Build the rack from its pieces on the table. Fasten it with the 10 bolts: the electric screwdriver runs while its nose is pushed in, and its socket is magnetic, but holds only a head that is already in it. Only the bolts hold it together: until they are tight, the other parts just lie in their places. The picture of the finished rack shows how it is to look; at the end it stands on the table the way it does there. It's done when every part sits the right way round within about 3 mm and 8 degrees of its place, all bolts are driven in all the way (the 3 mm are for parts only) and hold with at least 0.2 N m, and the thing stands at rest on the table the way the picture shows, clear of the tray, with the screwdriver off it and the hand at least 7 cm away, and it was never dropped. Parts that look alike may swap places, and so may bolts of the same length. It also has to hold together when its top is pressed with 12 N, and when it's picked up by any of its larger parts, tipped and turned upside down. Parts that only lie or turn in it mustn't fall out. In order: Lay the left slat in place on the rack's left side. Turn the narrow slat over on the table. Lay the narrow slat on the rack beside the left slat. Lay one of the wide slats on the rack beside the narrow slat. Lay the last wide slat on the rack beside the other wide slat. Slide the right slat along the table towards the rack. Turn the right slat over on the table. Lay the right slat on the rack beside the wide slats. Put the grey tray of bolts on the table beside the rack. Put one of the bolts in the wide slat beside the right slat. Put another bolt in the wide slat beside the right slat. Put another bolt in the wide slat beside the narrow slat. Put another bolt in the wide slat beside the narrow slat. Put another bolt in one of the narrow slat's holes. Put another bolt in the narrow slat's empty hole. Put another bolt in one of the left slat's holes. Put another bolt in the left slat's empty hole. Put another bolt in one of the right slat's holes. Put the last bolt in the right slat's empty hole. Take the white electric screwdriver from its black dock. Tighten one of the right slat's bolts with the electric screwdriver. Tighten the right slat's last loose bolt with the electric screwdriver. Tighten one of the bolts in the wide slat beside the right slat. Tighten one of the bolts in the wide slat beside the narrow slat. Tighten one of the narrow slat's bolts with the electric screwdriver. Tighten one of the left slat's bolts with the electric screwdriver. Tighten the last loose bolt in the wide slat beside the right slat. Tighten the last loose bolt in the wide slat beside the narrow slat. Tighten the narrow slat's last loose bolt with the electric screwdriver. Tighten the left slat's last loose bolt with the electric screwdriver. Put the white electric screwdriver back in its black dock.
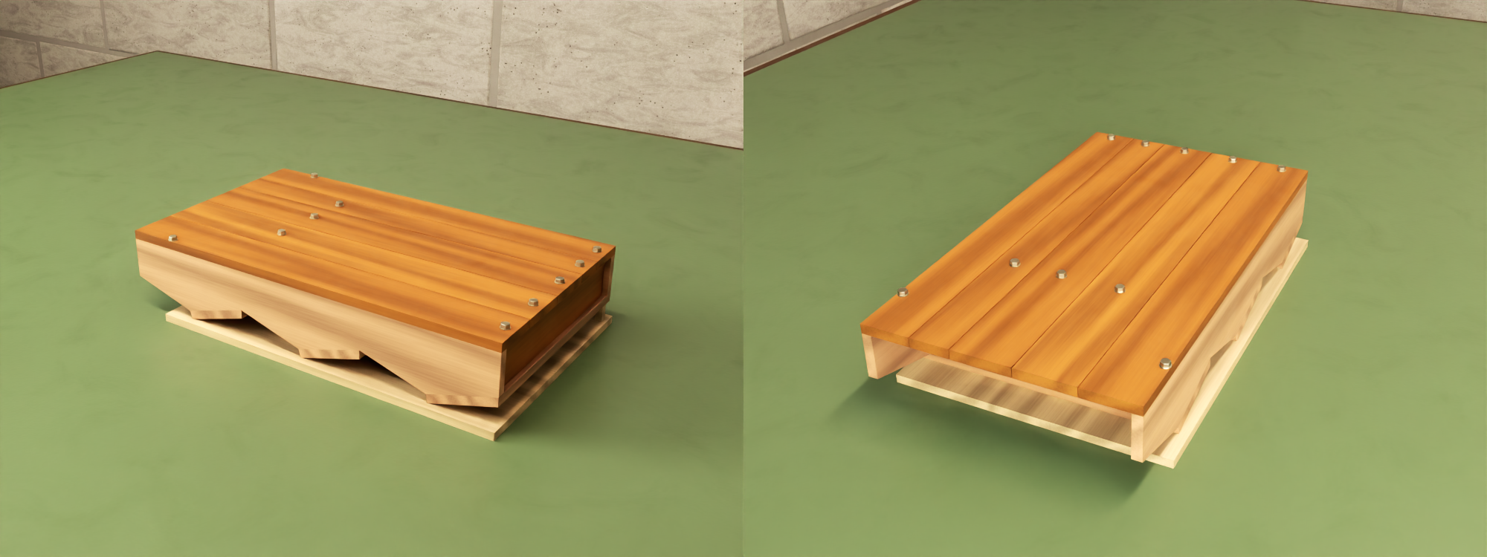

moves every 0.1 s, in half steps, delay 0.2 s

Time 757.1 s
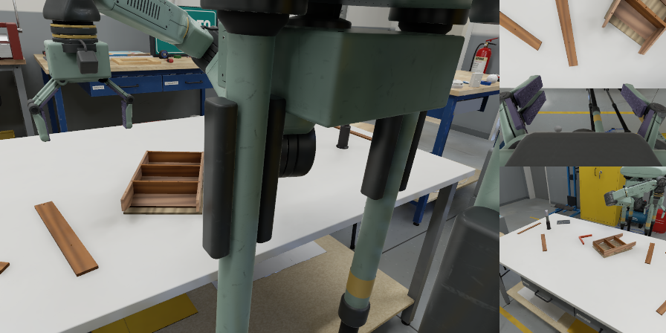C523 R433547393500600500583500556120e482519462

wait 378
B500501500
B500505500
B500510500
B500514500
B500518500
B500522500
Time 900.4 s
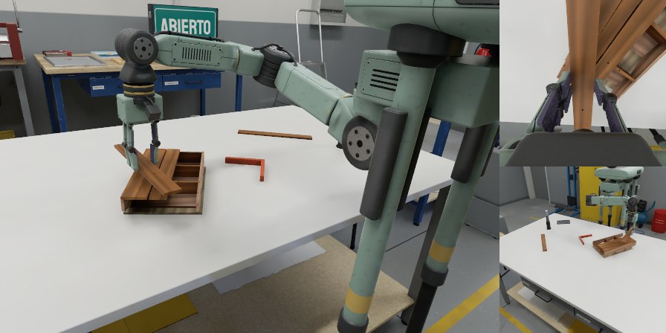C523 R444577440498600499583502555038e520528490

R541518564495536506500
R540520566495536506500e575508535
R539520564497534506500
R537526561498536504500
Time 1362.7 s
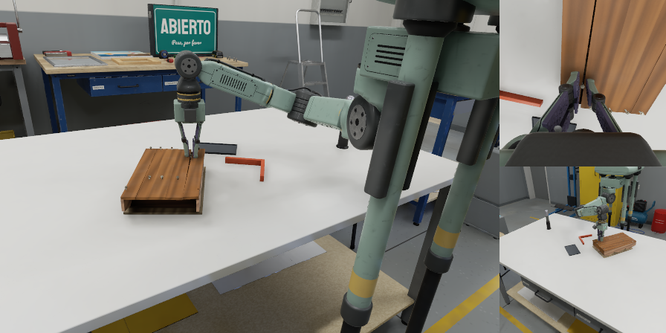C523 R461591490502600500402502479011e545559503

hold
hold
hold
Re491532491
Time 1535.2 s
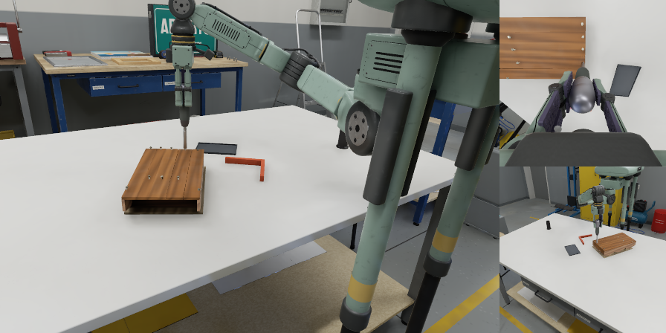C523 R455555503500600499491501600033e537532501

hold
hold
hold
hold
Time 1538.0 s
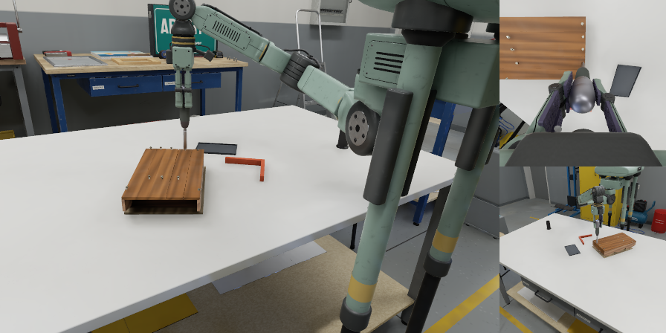C523 R455556502499600500491500600033e537533502

hold
hold
hold
hold
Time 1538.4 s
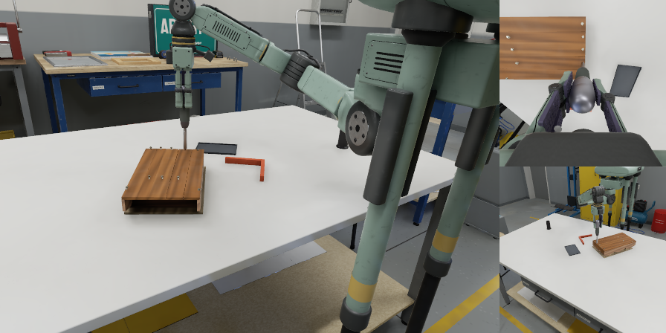C523 R455556502499600499491501600033e537533502

R500508500
hold
hold
hold
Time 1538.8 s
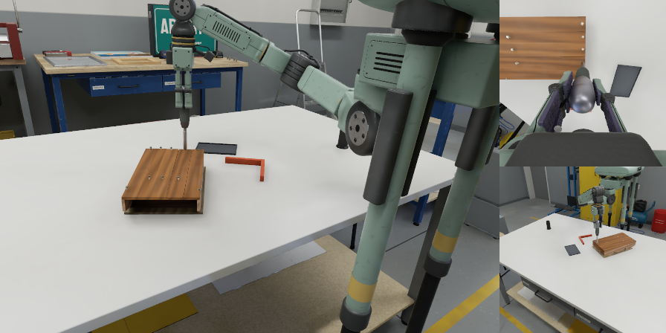C523 R455556502499600500491500600033e537533502

hold
R500508502
hold
hold
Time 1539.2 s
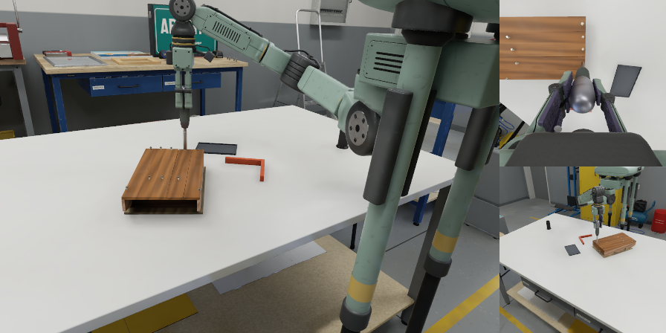C523 R455556502499600500491500600033e537533502

hold
R500508500
hold
hold
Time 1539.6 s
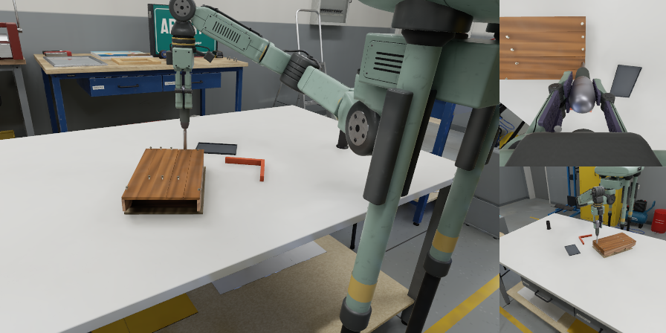C523 R455557502499600499491500600033e537533502

hold
hold
R500508502
hold
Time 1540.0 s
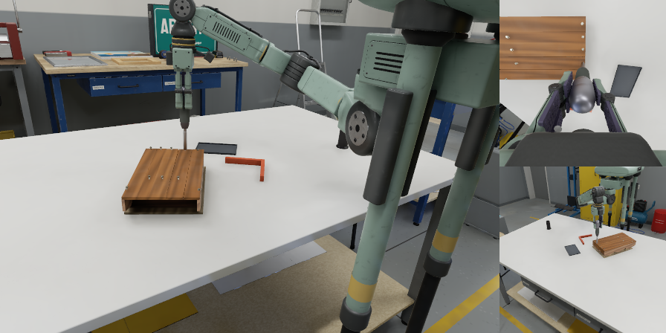C523 R455557502499600500491500600033e537533502

hold
hold
R500508500
hold
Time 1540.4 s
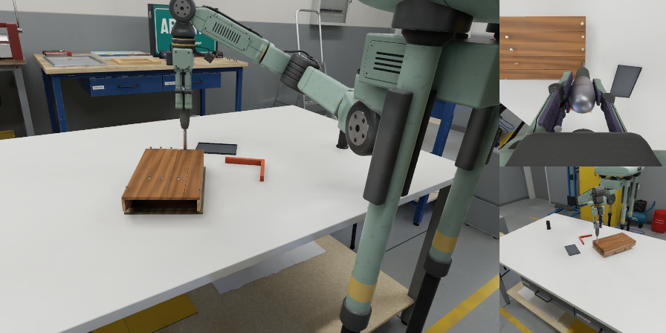C523 R455557502499600499491501600033e537534502

hold
hold
hold
R500508502
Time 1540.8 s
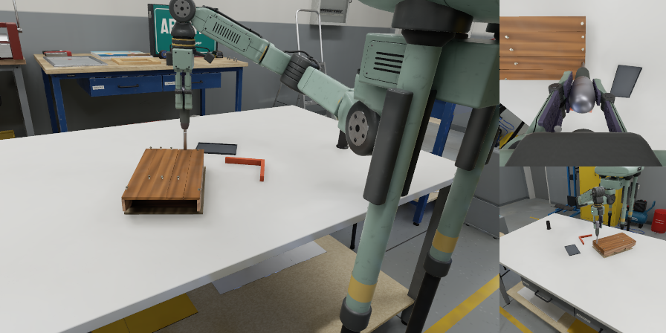C523 R455557502500600500490500600033e537534502

hold
hold
hold
hold
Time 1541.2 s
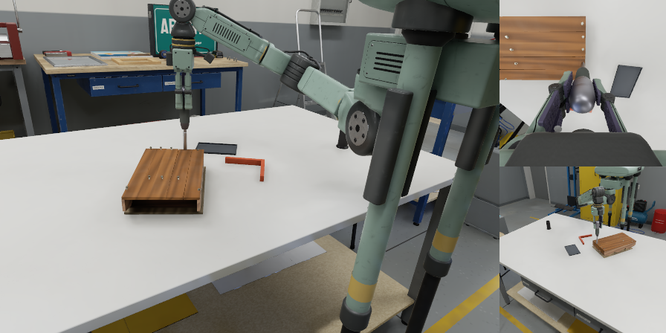C523 R455557502499600499491501600033e537534502

Re498514502
hold
hold
hold
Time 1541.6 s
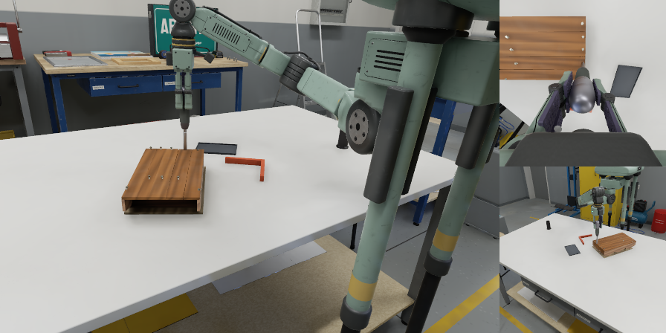C523 R455557502499600499491501600033e537535502

hold
hold
hold
hold
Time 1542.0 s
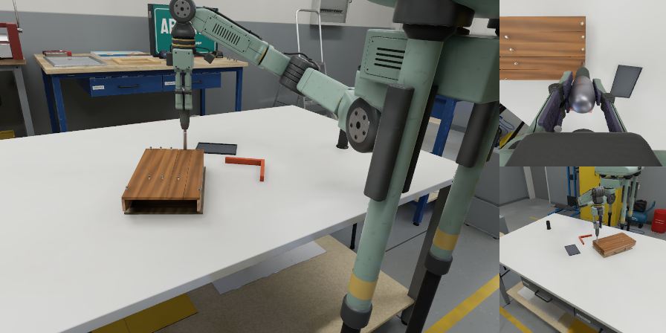C523 R455557502499600499491501600033e537535502

hold
hold
hold
hold
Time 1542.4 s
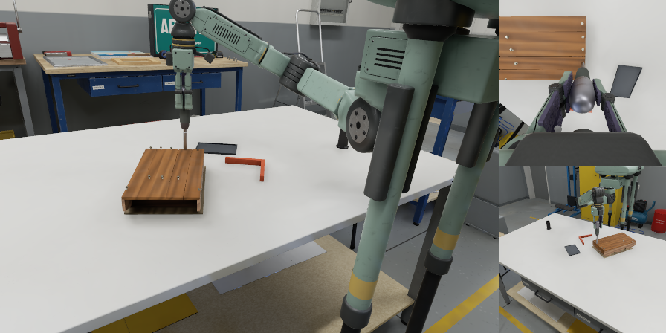C523 R455557502499600499491501600033e537535502

hold
hold
hold
hold
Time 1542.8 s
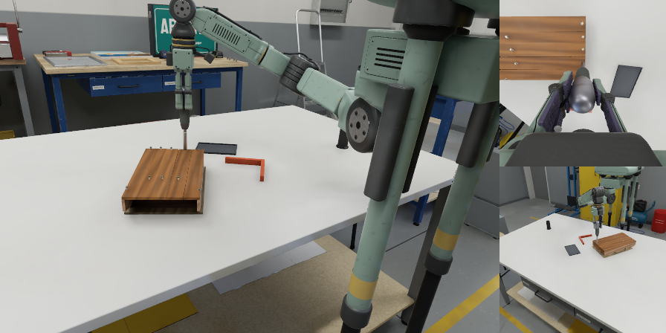C523 R455557502499600499491501600033e537535502

hold
hold
hold
hold
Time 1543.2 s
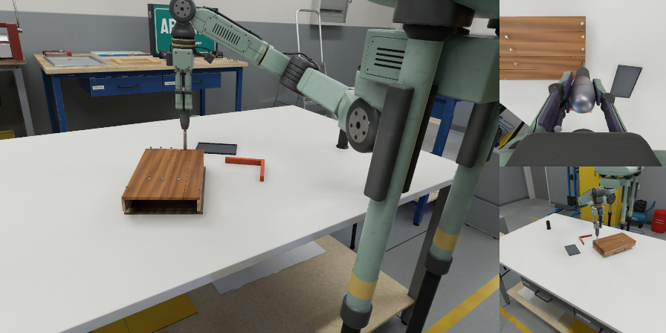C523 R455557502499600499491501600033e537535502

hold
hold
hold
hold
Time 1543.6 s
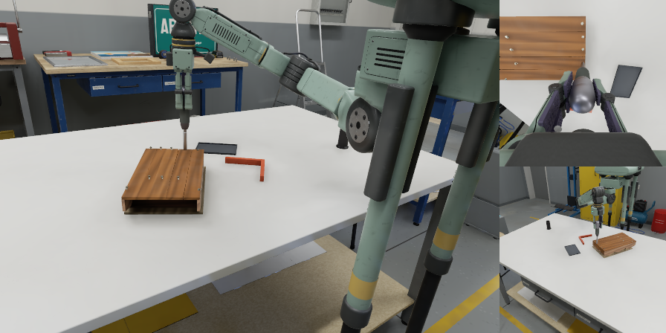C523 R455557502499600499491501600033e537535502

hold
hold
hold
hold
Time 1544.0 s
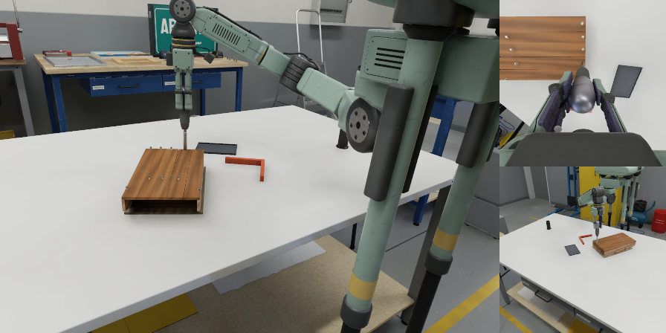C523 R455557502499600499491501600033e537535502

hold
hold
hold
hold
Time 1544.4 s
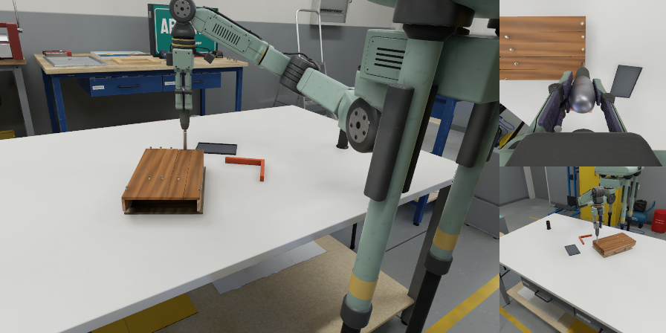C523 R455557502499600499491501600033e537535502

hold
hold
hold
hold
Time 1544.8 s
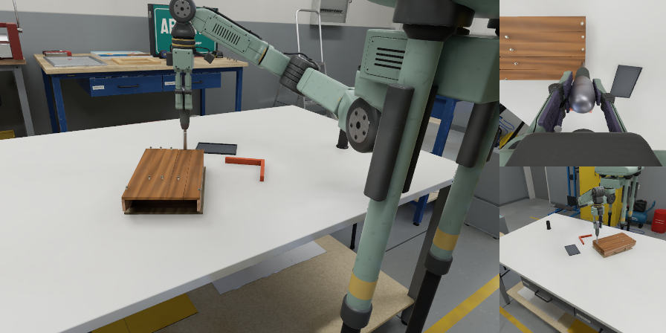C523 R455557502499600499491501600033e537535502

hold
hold
hold
hold
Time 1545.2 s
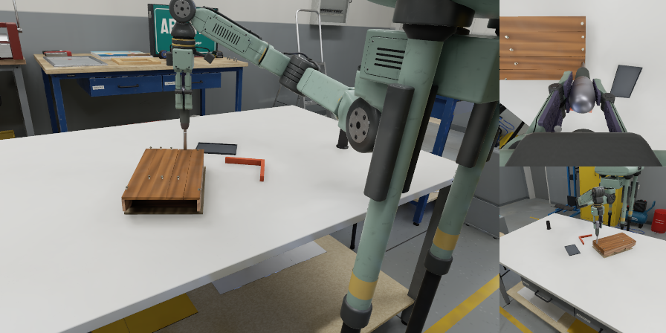C523 R455557502499600499491501600033e537535502

hold
hold
hold
hold
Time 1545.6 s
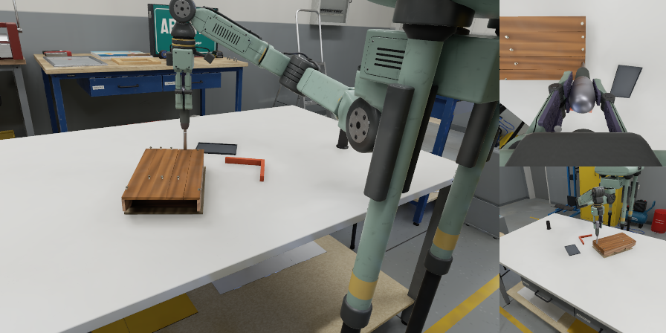C523 R455557502499600499491501600033e537535502

hold
hold
hold
hold
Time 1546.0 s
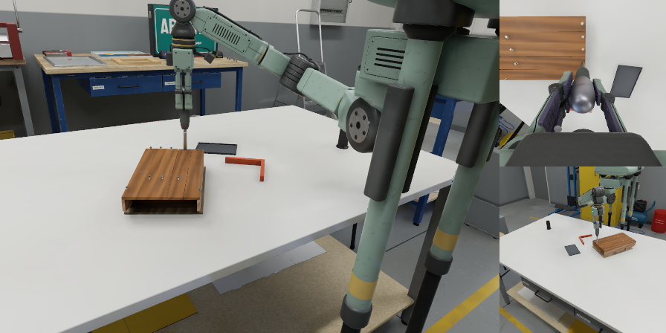C523 R455557502499600499491501600033e537535502

hold
hold
hold
hold
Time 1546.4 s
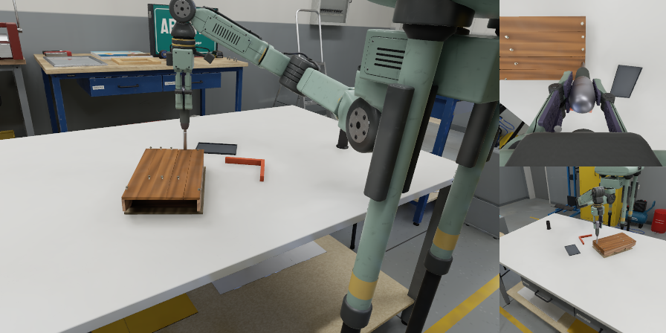C523 R455557502499600499491501600033e537535502

hold
hold
hold
hold
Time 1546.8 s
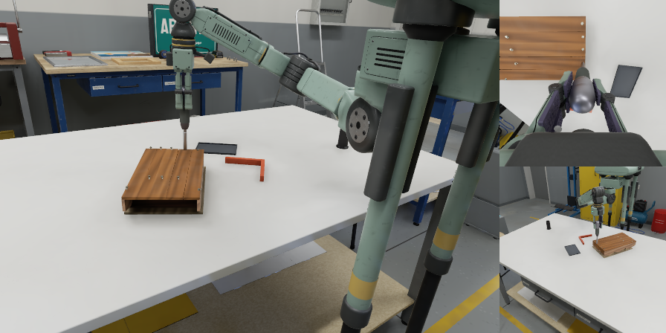C523 R455557502499600499491501600033e537535502

hold
R500506496504500500500
R501502488510500501500e510490503
R502502476518500502500e516474503
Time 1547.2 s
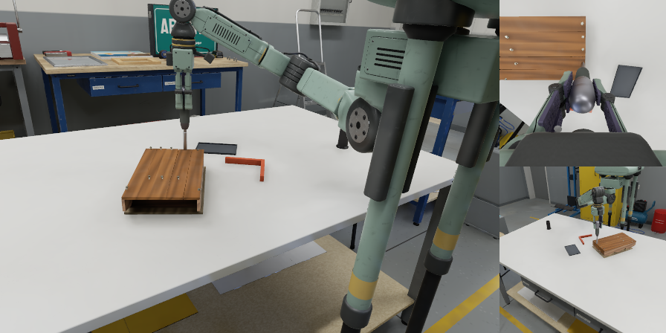C523 R455557502499600500491500600033e537535502

R501504464528500502500e518462502
R502508454534500503500e516452497
R500510452536500503500e511444491
R502514456534500505500e507442489
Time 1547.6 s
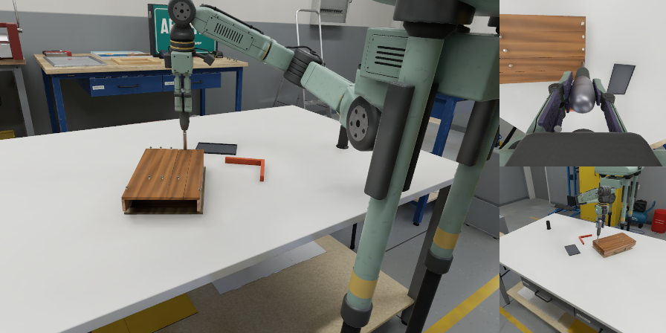C523 R456558494498597522491478597033e540527502

R504516458532500505500e501440484
R503512466526500504500e501442484
R502502482514500501500e501458486
R498488496500500500500
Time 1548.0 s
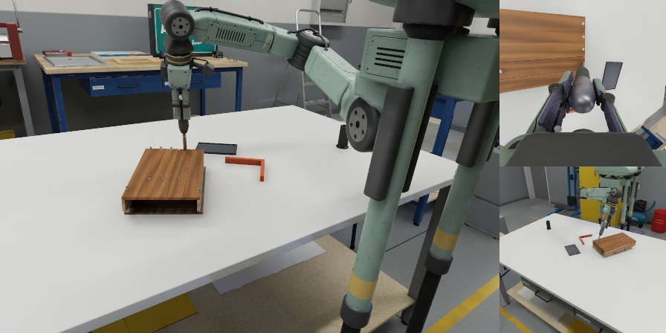C523 R456560486496591541492458591033e540515499

R494474505494500499500
R484468517486500501500e498494498
R471470532476500498500
R464474543470500497500
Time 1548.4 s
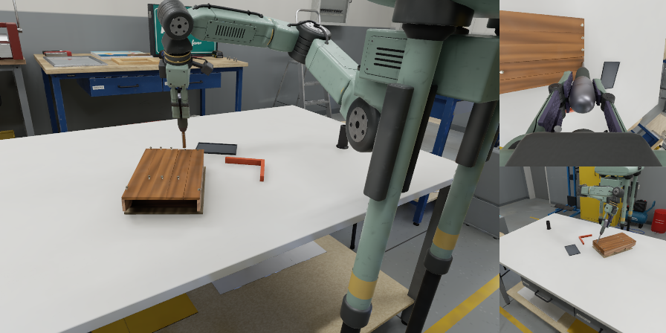C523 R455556487496593537492463592033e540512498

R458478549466500497500
R460484547468500499500
R464490541468500499500
R473500532474500500500
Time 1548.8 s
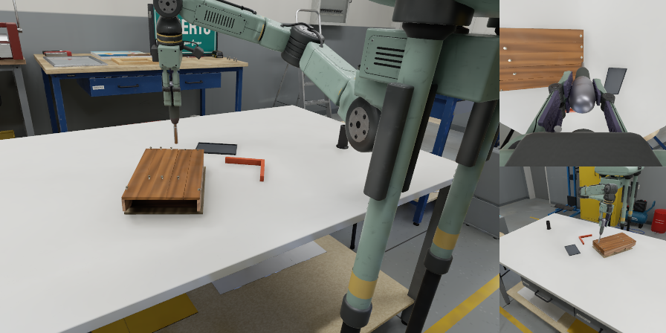C523 R447551497499599513491486599033e534516497

R482512521484500499500
R489516509e490506495
R496508502500500500500
R500498500
